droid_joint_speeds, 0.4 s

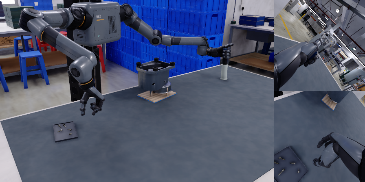R joints 40 95 -63 100 110 -57 -68, 457 -474 88, -9 -34 -94, 24 90 -35, 27, tips 17 17 124, 26 76 125, 6 44 74, -13 40 66. L joints 27 39 22 48 114 -44 -1, 713 512 195, 65 -76 1, -76 -66 -2, 0, tips 69 -95 79, 24 -43 78, 6 -41 77, -13 -44 79. Torso joints 657. Base. Camera 1235 -1138 613, -56 73 -39, 79 61 0

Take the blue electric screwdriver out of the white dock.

[0.00, 0.00, 0.00, 0.00, 0.00, 0.00, 0.00, 0.72, 0.000, 0.000, 0.000, 0.000, 0.000, 0.000, 0.000, 0.000, 0.000, 0.000, 0.000, 0.000, 0.00, 0.00, 0.00, 0.00, 0.00, 0.00, 0.00, 1.00, 0.000, 0.000, 0.000, 0.000, 0.002, -0.002, 0.000, 0.003, -0.003, 0.000, 0.002, -0.003, 0.000, 0.000, 0.000, 0.000]
